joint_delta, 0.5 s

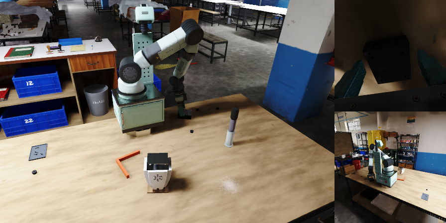R joints -75 55 27 137 -123 34 154, -32 306 42, 10 17 -98, -87 49 0, 94. Camera 1102 -277 797, -79 33 -52, 38 93 1

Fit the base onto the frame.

R508529500489477515507500
